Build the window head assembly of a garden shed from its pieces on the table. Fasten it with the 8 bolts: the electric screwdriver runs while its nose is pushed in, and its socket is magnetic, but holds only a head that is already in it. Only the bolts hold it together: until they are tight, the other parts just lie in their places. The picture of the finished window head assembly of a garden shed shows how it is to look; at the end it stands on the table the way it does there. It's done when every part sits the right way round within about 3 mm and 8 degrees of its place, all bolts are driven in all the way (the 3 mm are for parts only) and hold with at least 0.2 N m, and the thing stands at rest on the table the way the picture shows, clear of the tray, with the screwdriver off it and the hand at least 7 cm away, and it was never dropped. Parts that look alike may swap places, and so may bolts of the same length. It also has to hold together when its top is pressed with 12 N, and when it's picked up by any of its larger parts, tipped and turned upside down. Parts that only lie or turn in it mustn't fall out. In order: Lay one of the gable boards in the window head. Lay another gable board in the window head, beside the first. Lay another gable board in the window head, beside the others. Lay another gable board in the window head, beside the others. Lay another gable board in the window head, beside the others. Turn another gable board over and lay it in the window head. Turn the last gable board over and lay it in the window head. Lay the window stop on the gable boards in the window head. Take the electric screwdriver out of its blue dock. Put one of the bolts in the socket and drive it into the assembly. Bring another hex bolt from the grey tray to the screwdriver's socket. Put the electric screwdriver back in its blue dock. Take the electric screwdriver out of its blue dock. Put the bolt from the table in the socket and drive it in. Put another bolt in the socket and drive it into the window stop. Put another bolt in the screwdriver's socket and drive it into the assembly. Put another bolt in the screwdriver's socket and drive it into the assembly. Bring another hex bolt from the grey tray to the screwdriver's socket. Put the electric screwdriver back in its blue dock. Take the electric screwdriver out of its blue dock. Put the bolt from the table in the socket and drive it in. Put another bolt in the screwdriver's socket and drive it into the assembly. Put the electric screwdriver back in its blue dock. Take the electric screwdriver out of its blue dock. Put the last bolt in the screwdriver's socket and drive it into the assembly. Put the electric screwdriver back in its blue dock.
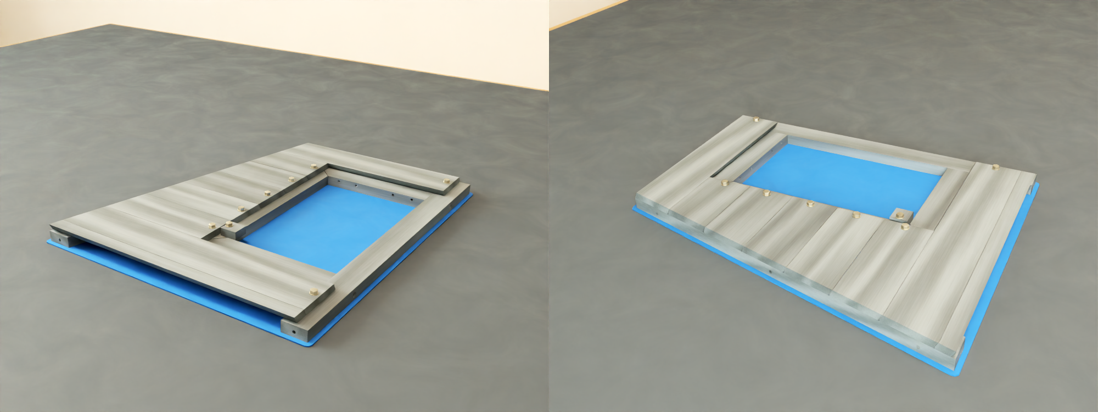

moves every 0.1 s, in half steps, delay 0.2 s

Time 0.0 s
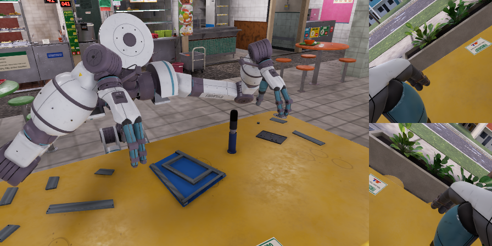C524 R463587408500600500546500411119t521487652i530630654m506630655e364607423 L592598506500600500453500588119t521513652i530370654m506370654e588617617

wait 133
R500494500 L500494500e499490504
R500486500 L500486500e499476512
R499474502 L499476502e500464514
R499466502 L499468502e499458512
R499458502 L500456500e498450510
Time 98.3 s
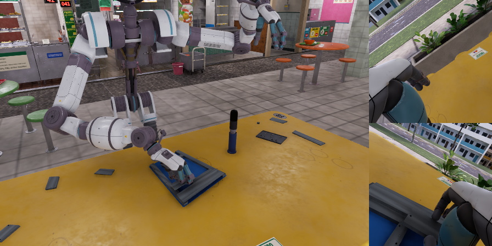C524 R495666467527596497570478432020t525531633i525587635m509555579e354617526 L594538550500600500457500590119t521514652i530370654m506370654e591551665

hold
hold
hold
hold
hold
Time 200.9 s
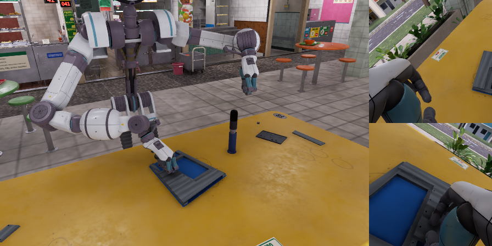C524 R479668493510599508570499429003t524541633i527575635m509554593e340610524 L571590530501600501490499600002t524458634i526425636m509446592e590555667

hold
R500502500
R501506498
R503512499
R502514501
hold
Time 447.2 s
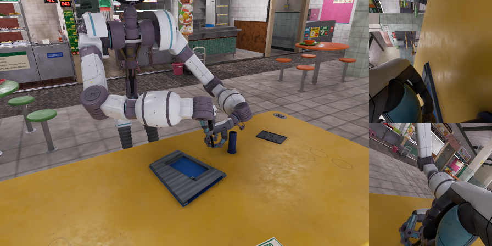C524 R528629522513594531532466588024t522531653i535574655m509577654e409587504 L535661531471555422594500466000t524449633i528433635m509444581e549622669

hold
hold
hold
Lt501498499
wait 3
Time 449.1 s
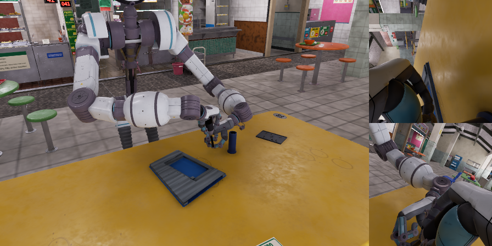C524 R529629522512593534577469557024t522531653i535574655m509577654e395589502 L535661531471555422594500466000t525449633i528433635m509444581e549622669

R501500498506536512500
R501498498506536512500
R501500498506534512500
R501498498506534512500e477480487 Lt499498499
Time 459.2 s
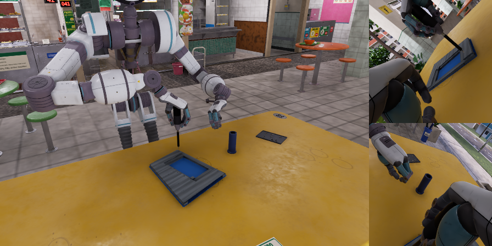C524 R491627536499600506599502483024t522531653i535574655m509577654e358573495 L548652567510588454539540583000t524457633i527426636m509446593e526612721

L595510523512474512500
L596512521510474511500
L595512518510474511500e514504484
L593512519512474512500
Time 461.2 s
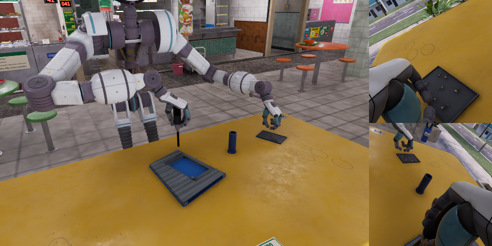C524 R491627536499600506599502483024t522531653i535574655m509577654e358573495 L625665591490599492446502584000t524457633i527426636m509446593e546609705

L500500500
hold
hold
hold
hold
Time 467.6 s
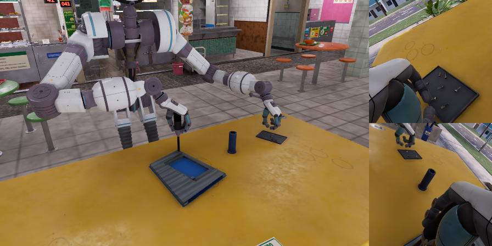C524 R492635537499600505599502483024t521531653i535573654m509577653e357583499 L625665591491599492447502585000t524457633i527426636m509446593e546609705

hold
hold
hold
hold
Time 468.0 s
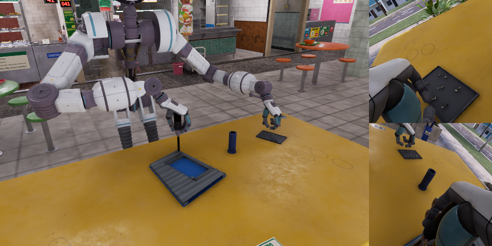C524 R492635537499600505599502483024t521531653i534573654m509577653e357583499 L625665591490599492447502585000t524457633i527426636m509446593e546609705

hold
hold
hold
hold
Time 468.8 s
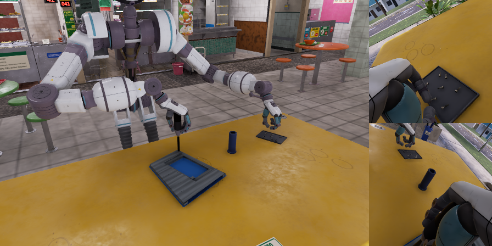C524 R492636537499600506599502483024t521531653i534573654m509577653e357583499 L625665591491599492447502585000t524457633i527426636m509446593e546609705

hold
hold
R498514499
hold
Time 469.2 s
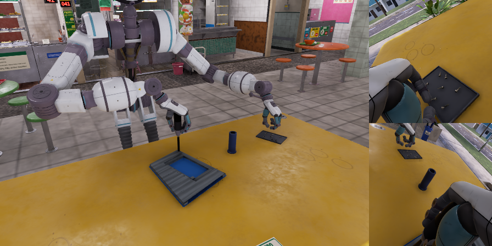C524 R492636537499600505599502483024t521531653i534573654m509577653e358583499 L625665591491599492447502585000t524457633i527426636m509446593e546609705

L495504496
L489508490502504501500
R498516499 L483514485502510501500
L478520481500512500500
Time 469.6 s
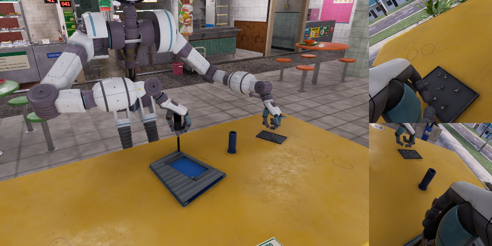C524 R492636537499600505599502483024t521531653i534573654m509577653e357583500 L624666590490599492447502585000t524457633i527426636m509446593e546609705

L479524483500510500500
L487518490
Rt503532490 L496510494500502500500
R500514500
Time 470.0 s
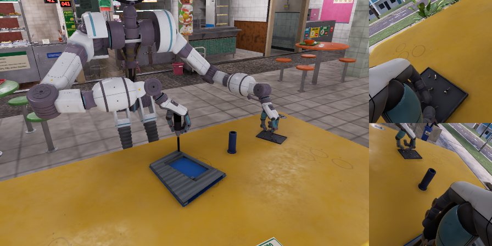C524 R492636537499600506599502483024t521531653i534573654m509577653e357583500 L620670587490599493453501589000t524457633i527426636m509446593e546610704

hold
hold
R498516499
hold
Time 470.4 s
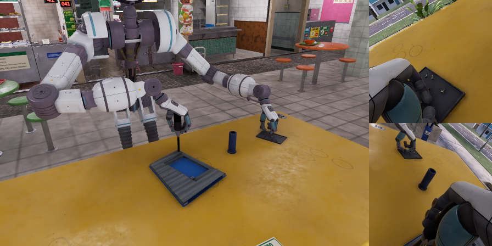C524 R492636537499600505599502483024t521531653i534573654m509577653e357583500 L620670587490599493454501589000t524457633i527426636m509446593e546610703

L500506500
L500512500
L503512499
Rt502532490 L503510499
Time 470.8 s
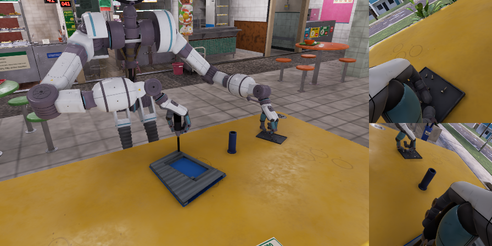C524 R492636537499600505599502483024t521531653i534573654m509577653e357583500 L619671587490599493454501589000t524457633i527426636m509446593e546610703

L502512496
L503514495
hold
Ri497484494 L502510496t500501501
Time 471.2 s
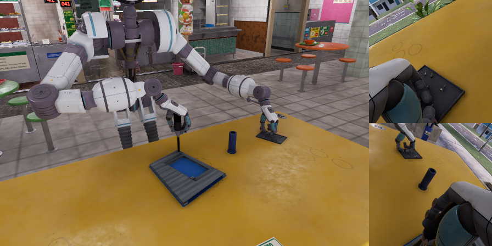C524 R492636537499600505599502483024t521531653i534573654m509577653e357583500 L620673586490599493454502589000t524456633i527427635m509446593e546611702

R501516498 L501508498
Lt500500501i500501501
Rt510532490i496488495m498483493 L501506498i500500501
Rt514532491i497490496 Lt500498500i500502500m500500498
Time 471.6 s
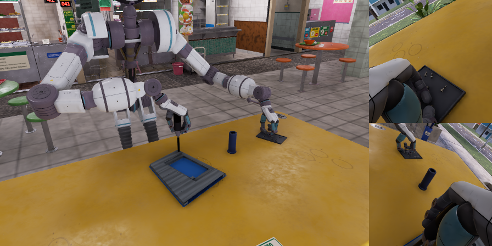C524 R492636537499600506599502484023t512531652i535569653m510579654e357583500 L620673586490599493454502589000t524456632i527428635m509446593e546611702

Ri497488495 Lt501495498i501504498m500501496
Rt507533490m500485494 Li501505498
L500506500t500496499m500500496
Lm500500496
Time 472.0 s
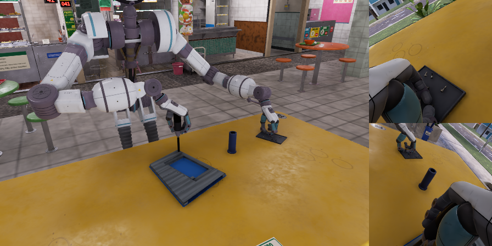C524 R492636536499600506599502483024t520530653i535572654m508577653e357583500 L620673586490599493454501589000t525453632i528431634m509446590e546611702

Lt500497500i500502500m500500496
L501506498m500500496
Li500502500m500500496
Lm500500496
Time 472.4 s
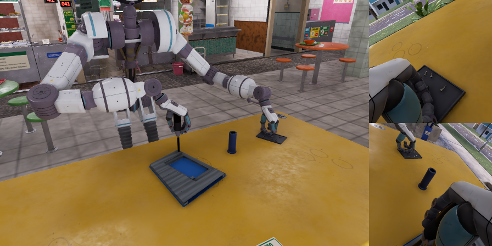C524 R492636536499600505599502483024t520530653i535572654m509577653e357583500 L620673586490599493454501589000t525451631i528433633m509446585e546611702

Lm500499497
Lt500497500
Lt500497499i500502499m500499499e516476514
Li500503499m500499499
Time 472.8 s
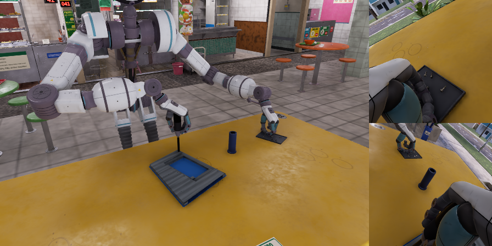C524 R492636536499600505599502483024t520530653i535572654m509577653e357583500 L620673586490599493454501589000t525451632i528434634m509445581e546611702

Lt500497499
Lm500499499
Lm500500499
hold
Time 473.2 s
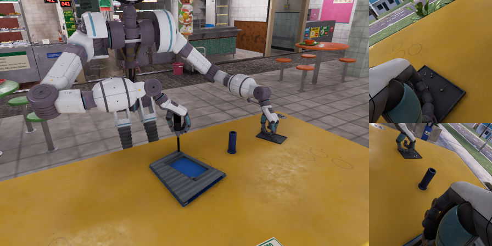C524 R492636536499600505599502483024t520530653i535572654m509577653e357583500 L620673586490599493454501589000t524450632i528433634m509444579e549608704

Ri496486494
hold
hold
hold
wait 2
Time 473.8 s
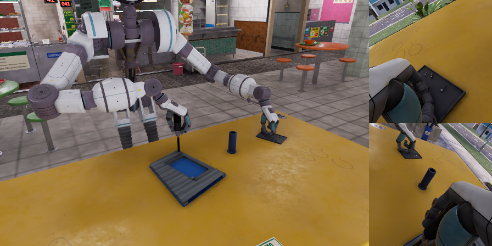C524 R492636536499600505599502483024t520530653i534572654m509577653e357583500 L620673586490599493454502589000t524450632i528434634m509444579e549608704

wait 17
Lt501497499
hold
Ri497486495
hold
Rt506533489
hold
hold
L500504500t500498499i500502499
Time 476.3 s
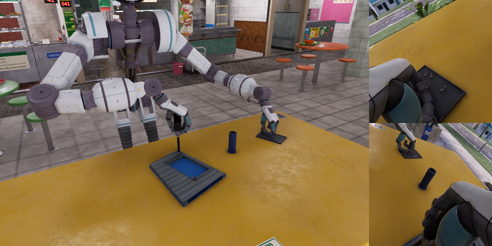C524 R492636536499600505599502483024t521530652i535572654m509577653e357583500 L620673586490599493454502589000t525450632i528434634m509444579e549608704

Rt505533490 L500498500
L500488500t500498500
L495476496498504499500
L482468491495512496500
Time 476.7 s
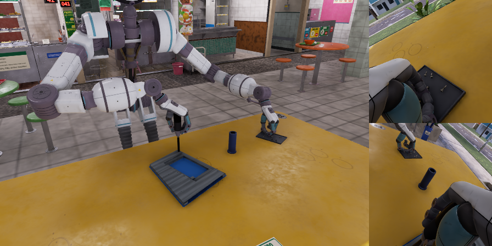C524 R492636536499600505599502483024t521530652i535572654m509577653e357583500 L620672586490599493454501589000t524450632i528433634m509444579e549607704

L468466487492518489500m500500501
L455470483489524486500i500502499
L442480482487530485500
L437488479486532487500m500500501
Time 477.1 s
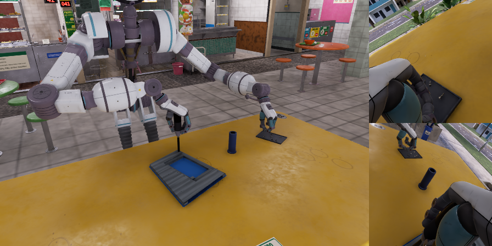C524 R492636536499600505599502483024t521530652i535572654m509577653e357583500 L615665584495599489463508593000t524450632i528433634m509444579e547605708

L431492478486530487500
L423492475486530487500
L419492475486530487500
Rt504533490 L417492474488528488500
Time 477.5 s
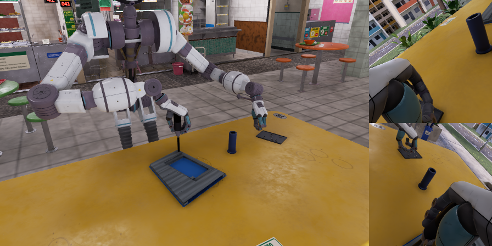C524 R492636536499600505599502483024t521530652i535572654m509577653e357583500 L599661578503598479490522597000t524450632i528433634m509444580e542606713

L413494472488528488500
L412496472488528488500
R500516500 L412496472488528488500e478516505
L409496473488528488500
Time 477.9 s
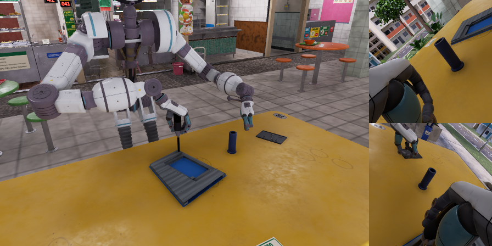C524 R492636536499600505599502483024t521530652i535572654m509577653e357583500 L583660573508595470511529595000t524450632i528433634m509444580e538608716

L407496472488526488500
Ri496485494 L407494472488526488500
L408496470488528488500
L410498471488528488500
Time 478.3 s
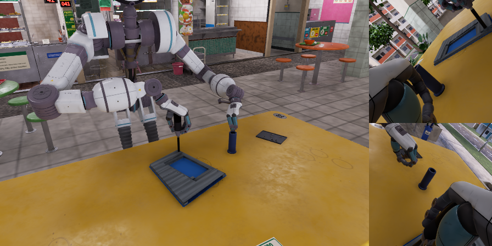C524 R492636536499600505599502483024t521530652i535572654m509577653e358584500 L560658566511590459535535587000t524450632i528433634m509444580e534611717

L413502470488528488500e493516488
L415502469488530488500
L420502469488530488500
L429502469488530488500
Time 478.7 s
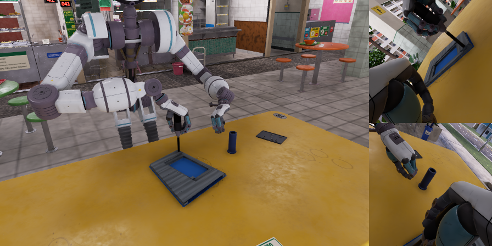C524 R492636536499600505599502483024t521530652i534573654m508577653e358584499 L540657559510585449556538574000t524450632i528433634m509444580e532614714

L438504468486530487500e503516470
L447506471486532487500
Rt504533490 L458506471487532485500
L473506472487532485500
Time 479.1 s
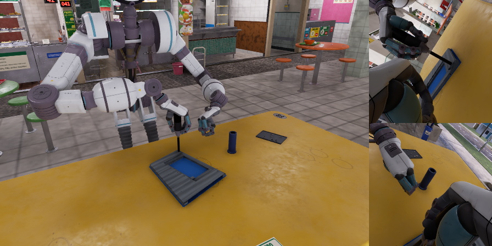C524 R492636536499600505599502483024t521530652i534573654m508577653e357583500 L527657553507579439573537557000t524450632i528433634m509444580e533617709

L485506471487532485500
L498508472487532485500t501498499
L509508476489530486500
L520508476489530486500
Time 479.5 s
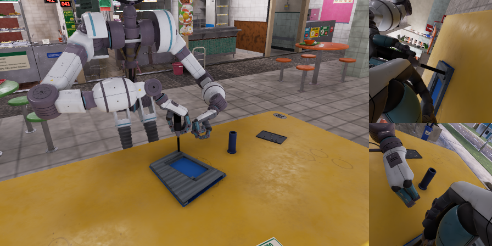C524 R492636536499600505599502483024t521530652i534573654m508577653e357583500 L521658547501572431588532534000t524450632i528434634m509444580e537619700

L527510475487532485500
L536510475487532485500
L542510476487530485500i500502500
L545508475487530485500
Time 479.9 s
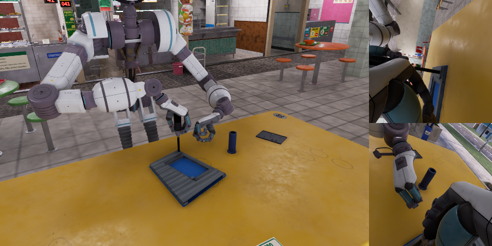C524 R492637536499600505599502483024t521530652i534573654m508577653e357583500 L525660542491565425597524509000t525450632i528434634m509444580e542621690

L542508476490530484500
L536506475490530484500
L527506475490528484500
L513504477489526486500
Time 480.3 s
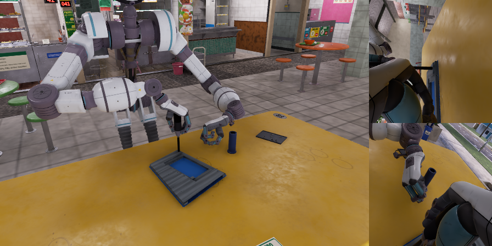C524 R492636536499600505599502483024t521530652i534573654m508577653e357583500 L534661536481559422598512485000t525450633i528434635m509444580e548621678

L500502480493522488500
L494502484497512492500
L495500491499504497500
L497500496
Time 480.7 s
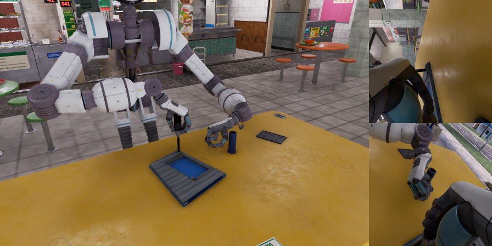C524 R492636536499600505599502483024t521530652i534573654m508577653e357583500 L536661532472555421594501467000t525450633i528434635m509444580e551620670

hold
hold
hold
hold
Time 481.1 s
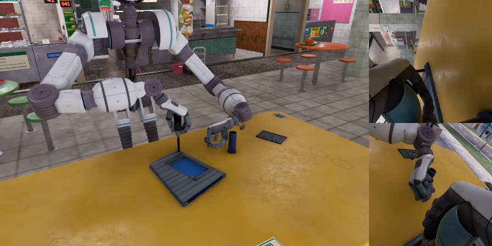C524 R492637536499600505599502483024t521530652i534573654m508577653e357583500 L535661531471555422594500466000t525450633i528434635m509444580e550621669

R498514499
R498512499t503533490
R498508499500498500500
R500504500500494500500
R500500500500490500500
R500500500500488500500
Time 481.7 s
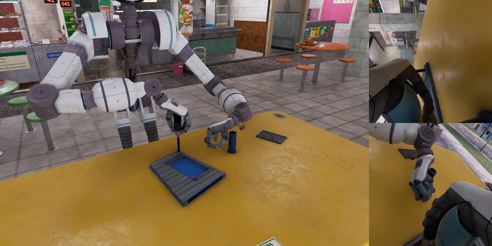C524 R492636536499600505599502485024t521530652i534573654m508577653e357583499 L535661531471555422594500466000t525450633i528434635m509444580e551621669

R499500502501490498500 L500502500
R497498501501492498500
R498494499498498499500
R500488500500504500500
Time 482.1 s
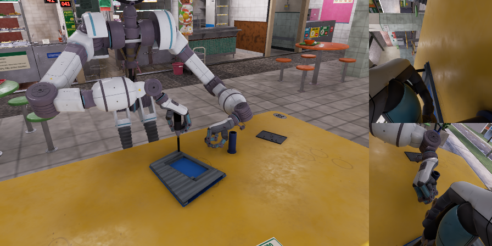C524 R492635537499600505600502492024t521530653i534573654m508577653e357581499 L535661531471555422594500466000t525450633i528434635m509444580e550621669

R502486501500506500500
hold
hold
hold
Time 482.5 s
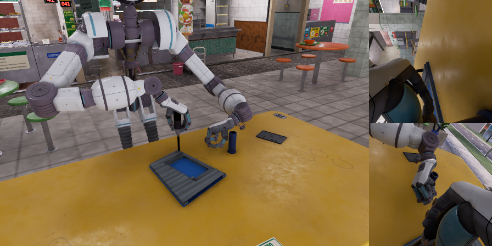C524 R492634536499600505599501490024t520530653i534573654m508577653e357581498 L535661531471555422594500466000t525450633i528434635m509444580e551621669

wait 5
Lt500498499
hold
Rt504533490
Li501502499
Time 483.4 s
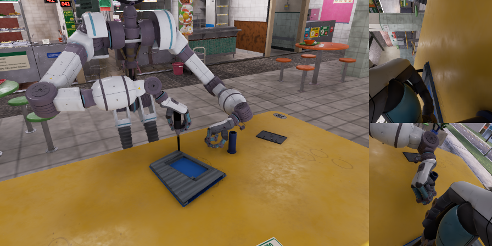C524 R492634536499600505599501490024t520530653i534573654m508577653e357581499 L535661531471555422594500466000t525450633i528434635m509444580e550621669

hold
hold
hold
hold
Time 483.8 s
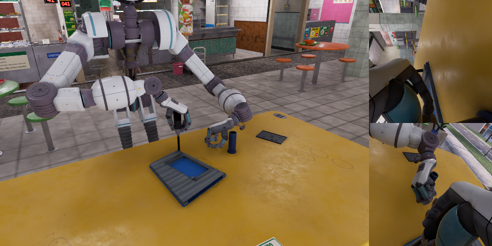C524 R492634536499600505599502490024t521530653i534573654m508577653e357581499 L535661531471555422594500466000t525450633i528434635m509444580e550621669

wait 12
Ri497485495
hold
hold
Ri497485494
hold
hold
hold
hold
hold
hold
hold
hold
hold
hold
Li500503498
hold
R500494500
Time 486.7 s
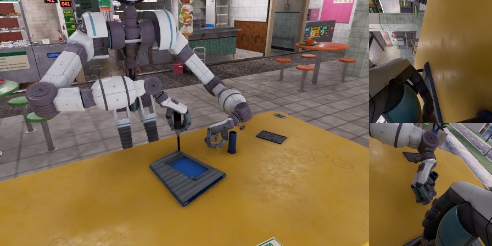C524 R492634536499600505599502490024t521530653i534572654m508577654e357581499 L535661531471555422594500466000t525450633i528434635m509444580e550621669

R500490500 Li500502499
R501480498501496498500e500484491
R501466498500492496500m499484493
R504462495497486492500
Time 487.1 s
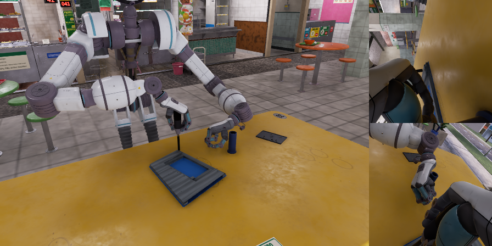C524 R492632536499600505600501491024t521530653i534572654m508577654e357579498 L535661531471555422594500466000t525450633i528434634m509444580e551621669

R508466493497476488500 Lt501497499
R511476492498468486500t505533489m500485493
R514480489496468485500
R518480486496468485500e496470489
